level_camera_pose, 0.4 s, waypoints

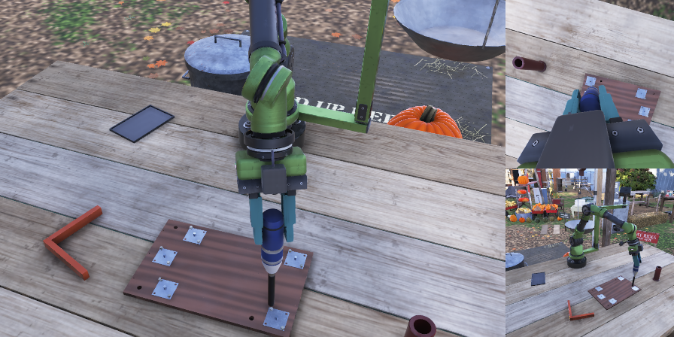R 24 531 496, 4 93 -35, -100 1 -10, 34. Camera 1502, -1 64 77, 100 1 0
R506633374504593465400501490034

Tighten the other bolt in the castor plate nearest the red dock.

R505634374500593464400501501000
